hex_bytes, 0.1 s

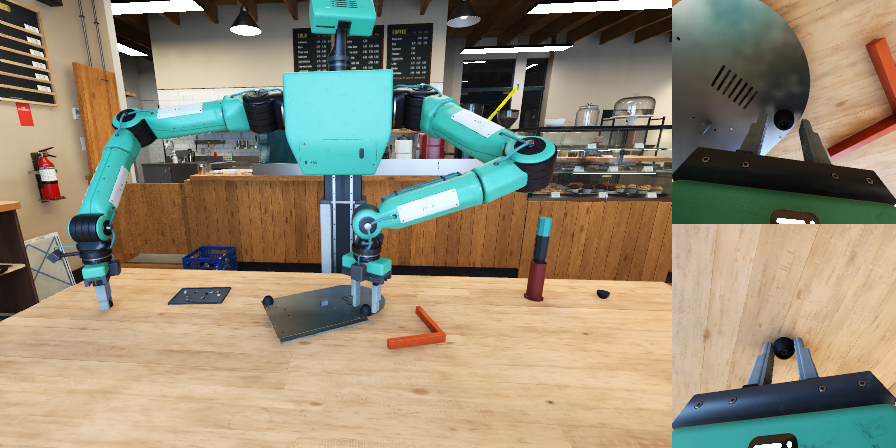R -627 414 798, 0 100 0, -42 0 91, 27. L 69 383 720, 0 100 0, 81 0 -59, 42. Base. Camera 431, 0 24 97, 100 1 0

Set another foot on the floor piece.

8017FB774800800800DD18278517697FE8097AB943800800800
